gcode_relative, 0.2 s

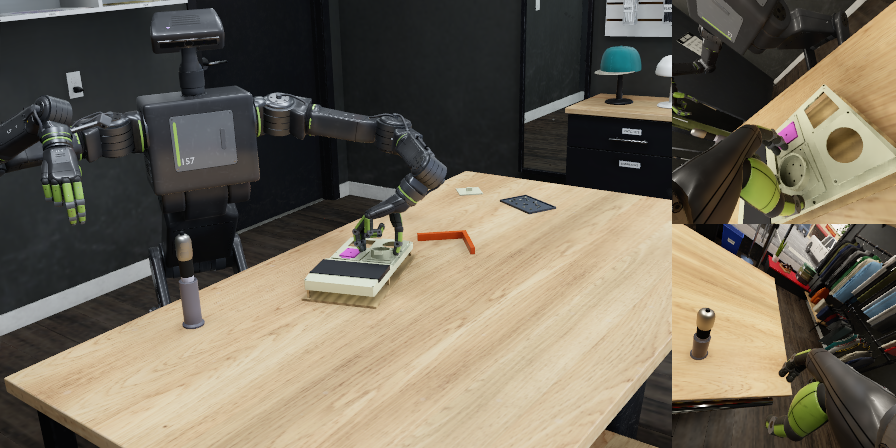R 431 -338 263, 0 -1 -100, 100 0 0, 56, tips 15 11 124, 24 82 126, 6 82 126, -9 40 66, -21 39 59. L 454 329 69, 14 -19 -97, 59 80 -7, 67, tips 15 -6 125, 24 -88 126, 6 -88 125, -10 -40 66, -21 -39 59. Base. Camera 2070 -336 731, -89 31 -32, 34 94 -6

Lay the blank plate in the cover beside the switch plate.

T1 G91 G1 X0.0 Y0.0 Z0.0 A0.0 B0.0 C0.0 S56.5
T2 G91 G1 X-0.5 Y0.6 Z13.8 A0.0 B0.0 C0.0 S76.3
T2 M100 (thumb) 0.0 4.7 0.0
T2 M100 (index) 0.0 -4.8 0.0
T2 M100 (middle) 0.0 -3.7 0.0
